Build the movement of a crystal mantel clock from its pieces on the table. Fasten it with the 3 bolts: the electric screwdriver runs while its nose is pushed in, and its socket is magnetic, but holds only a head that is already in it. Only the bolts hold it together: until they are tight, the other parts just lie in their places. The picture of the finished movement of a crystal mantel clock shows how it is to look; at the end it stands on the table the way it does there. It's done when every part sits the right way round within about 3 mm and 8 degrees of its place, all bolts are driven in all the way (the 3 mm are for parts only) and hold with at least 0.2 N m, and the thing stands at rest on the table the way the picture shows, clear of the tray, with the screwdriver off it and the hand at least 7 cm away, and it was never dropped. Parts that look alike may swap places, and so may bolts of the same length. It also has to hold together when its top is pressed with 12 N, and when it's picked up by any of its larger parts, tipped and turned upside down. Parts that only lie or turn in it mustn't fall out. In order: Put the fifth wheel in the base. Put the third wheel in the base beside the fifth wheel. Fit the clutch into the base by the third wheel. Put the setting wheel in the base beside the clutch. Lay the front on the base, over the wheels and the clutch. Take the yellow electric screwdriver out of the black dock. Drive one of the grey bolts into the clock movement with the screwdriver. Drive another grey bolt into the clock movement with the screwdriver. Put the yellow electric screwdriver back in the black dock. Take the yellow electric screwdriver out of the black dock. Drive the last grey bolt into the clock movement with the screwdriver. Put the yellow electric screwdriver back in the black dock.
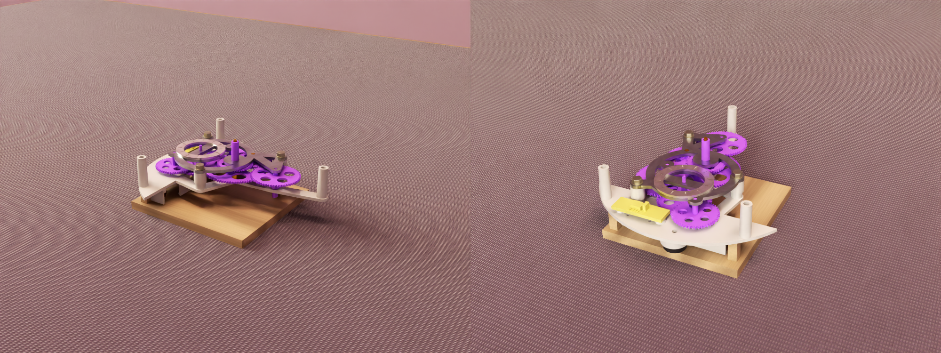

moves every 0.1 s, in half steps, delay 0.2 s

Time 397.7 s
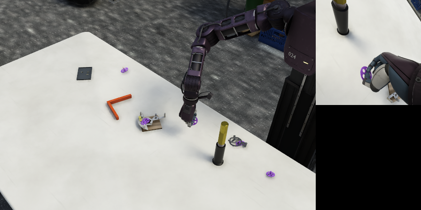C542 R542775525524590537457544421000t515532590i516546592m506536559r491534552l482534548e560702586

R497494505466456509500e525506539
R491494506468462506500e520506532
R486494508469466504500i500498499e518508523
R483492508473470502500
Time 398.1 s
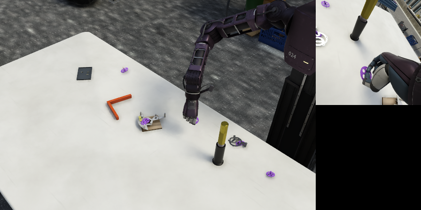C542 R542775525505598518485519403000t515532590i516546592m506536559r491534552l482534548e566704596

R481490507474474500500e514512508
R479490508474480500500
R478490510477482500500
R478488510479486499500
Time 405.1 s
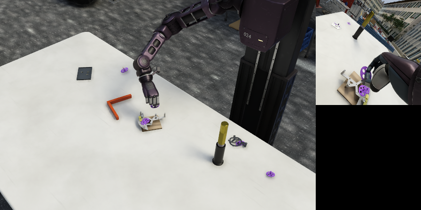C542 R497771547507598482537481409000t515532590i516546592m506536559r491534552l482534548e522708623

B501476512
B500485508
B500494503
hold
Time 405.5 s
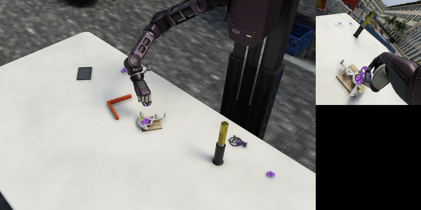C542 R489771549508598483541481411000t515532590i516546592m506536559r491534552l482534548e509708627

hold
hold
hold
hold
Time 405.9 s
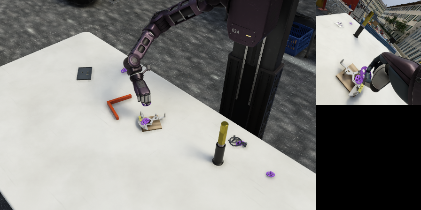C542 R489770549508598483541481411000t515532590i516546592m506536559r491534552l482534548e507708627

hold
hold
hold
hold
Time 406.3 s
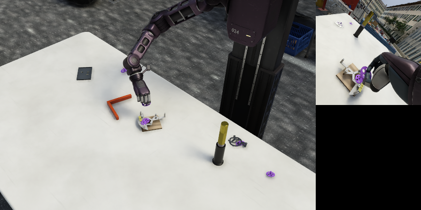C542 R489771549508598483541481411000t515532590i516546592m506536559r491534552l482534548e507708627

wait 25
Rt501502499
hold
hold
hold
hold
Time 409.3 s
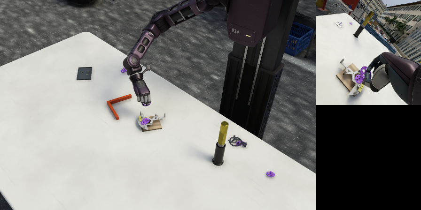C542 R489771549508598483541481411000t515532590i516546592m506536559r491534552l482534548e507708627

hold
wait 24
Rt500502499
hold
hold
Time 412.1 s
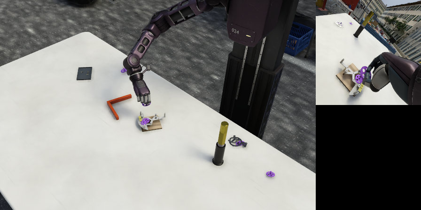C542 R489771549508598483541481411000t515532590i516546592m506536559r491534552l482534548e507708627

hold
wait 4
R503500499
R505508496500504504500
R507514493499508509500
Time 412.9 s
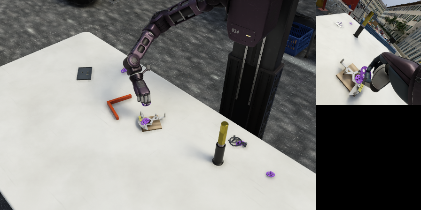C542 R489771549508598483541481411000t515532590i516546592m506536559r491534552l482534548e507708627

R509520489497510512500
R512524489496512514500
R512532489496512514500
R509534489496512514500
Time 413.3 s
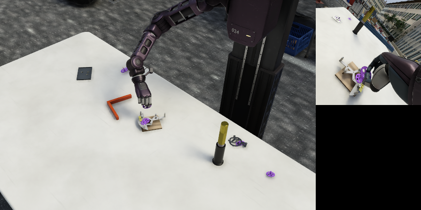C542 R490774548501598481537482409000t515532590i516546592m506536559r491534552l482534548e508709628

R507536493499508509500
R506536494500504504500
R504532498
R502524497
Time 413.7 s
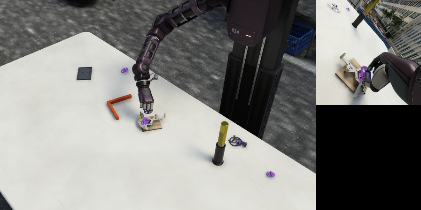C542 R491781546493598480532484407000t515532590i516546592m506536559r491534552l482534548e511712629

hold
hold
hold
hold
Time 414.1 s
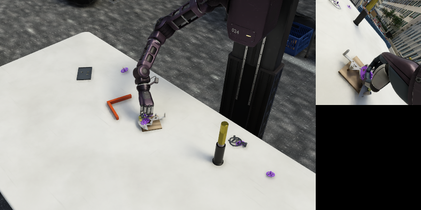C542 R491785546492598480532484407000t515532590i516546592m506536559r491534552l482534548e513715626

R502500501
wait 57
R503498499501500503500
R503500499499498509500
R502502501498496511500
R502504501499494509500
R502506501
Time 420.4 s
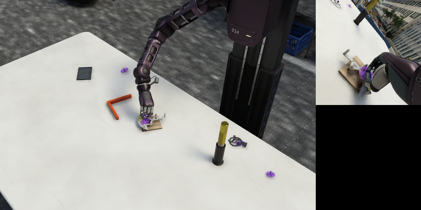C542 R491785546490597480533484407000t515532590i516546592m506536559r491534552l482534548e513715627

R502508501501498503500
R502508501
R501508498
R501510498
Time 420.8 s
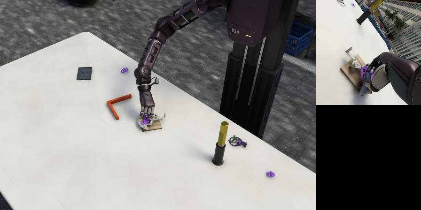C542 R491786546486597479536485408000t515532590i516546592m506536559r491534552l482534548e513715627

R499508497
R499506497
R499504497
hold
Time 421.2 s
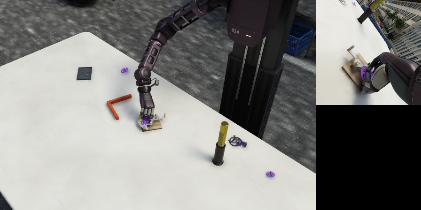C542 R491788546486597479536485408000t515532590i516546592m506536559r491534552l482534548e514717626

hold
R503500499
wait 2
R502500501
hold
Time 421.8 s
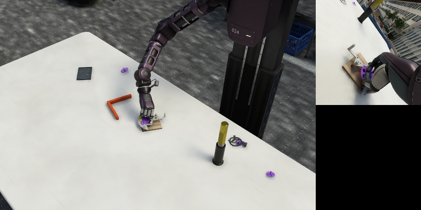C542 R490789546486597479536485408000t515532590i516546592m506536559r491534552l482534548e514717625

hold
R503500499
R503502499
hold
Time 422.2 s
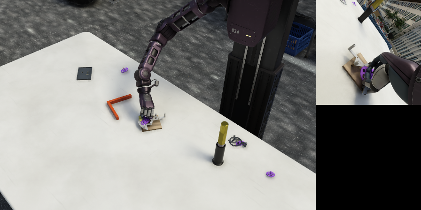C542 R490789546486597479536485408000t515532590i516546592m506536559r491534552l482534548e514717625

hold
R500500500
hold
hold
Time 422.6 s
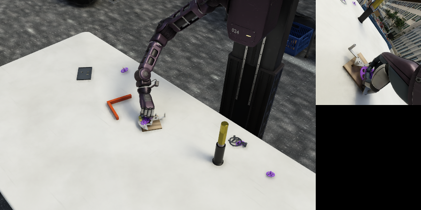C542 R491790546486597479536485408000t515532590i516546592m506536559r491534552l482534548e514717625

hold
hold
hold
hold
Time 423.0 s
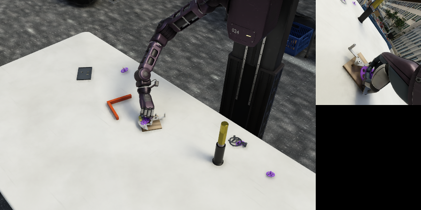C542 R490790546486597479536485408000t515532590i516546592m506536559r491534552l482534548e514717625

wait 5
Rt500501500
R503500499503500502500
R502500501507500504500
R501500498508496505500
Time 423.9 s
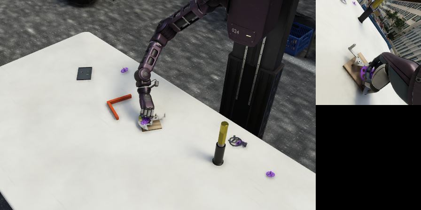C542 R490790546486597479536485408000t515532590i516546592m506536559r491534552l482534548e514717625

R501500498508494505500
R502500497506492501500
R501500498503492499500
R501500498500500500500
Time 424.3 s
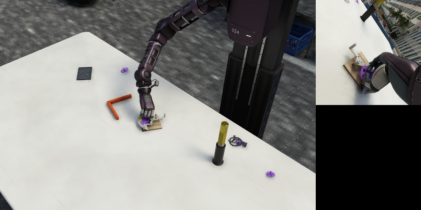C542 R490790546484597484538491408000t515532591i516546592m506536559r491534552l482534548e513716624

R501500498500508500500
R501500498500512500500
R501500498500514500500
R501500498500514500500
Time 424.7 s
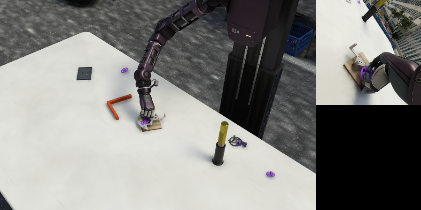C542 R490790546484597485539492408000t515532591i516546592m506536559r491534552l482534548e513716624

R501500498500510500500
R503500499499500502500
R503500499499492502500
R501500498500488500500
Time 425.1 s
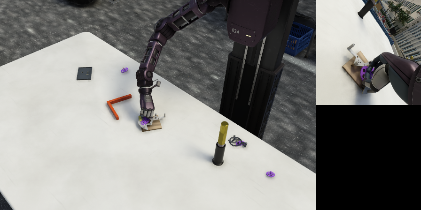C542 R490790546483598486531492405000t515532591i516546592m506536559r491534552l482534548e513716625

R501500498501488498500
R501500498500494500500
R503500499500502500500
hold
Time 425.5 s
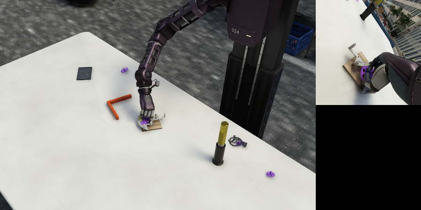C542 R490790546484597485537492407000t515532591i516546592m506536559r491534552l482534548e513716624

hold
hold
hold
hold
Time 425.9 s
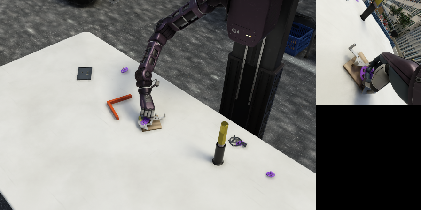C542 R490790546484598485536492407000t515532591i516546592m506536559r491534552l482534548e513716624

Re529530502
hold
Rt500502499
Rt500501499i500499499
R500500500t500501500i500499500
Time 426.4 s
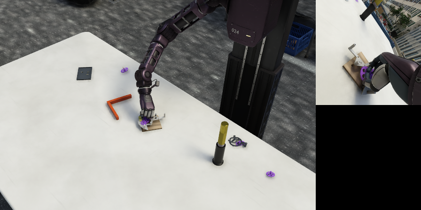C542 R490790546484598485536492407000t515531591i516546592m506536559r491534552l482534548e516720625

Rt500498500i500502500
Rt500497500i500503500
hold
Rt500499500i499503500m500500501r500500501l500500501
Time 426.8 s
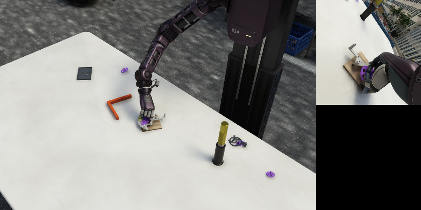C542 R490790546484598485536492407000t515531591i516546592m506536559r491534552l482534548e517720625

R503494499m500500502r500500502
R503486499m500500503l500499502
R500476500r500500502
R498466499m499500502
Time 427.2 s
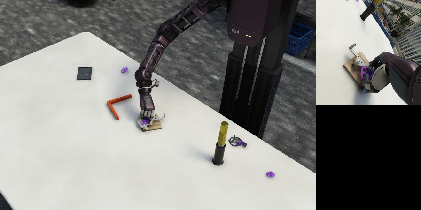C542 R490789546484598485536492407001t515529591i515550592m506536560r491534553l482534548e516720625

R497462498l501500501
R493464496
R490468496
R489476495
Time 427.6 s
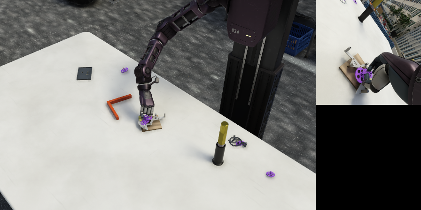C542 R490784546483598485536492407001t515529591i515550592m505536562r491534555l482533550e515717627

R492482495
hold
R501496498
hold
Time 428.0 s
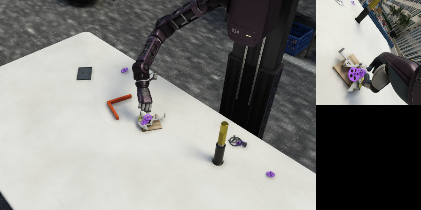C542 R487779545483597485536492407001t515529591i515550592m505536562r491534555l482533550e513715627

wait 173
R496498507500506500500
R485496521500514500500
R474496538501524498500
R465494549499532497500
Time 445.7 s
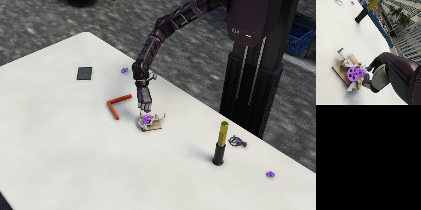C542 R487778546484598485535492407001t515529591i515550592m505536562r491534555l482533550e513714628

R462494554500538496500
R461492556500540496500
R461494556500540496500t500499500
R461494556499538497500
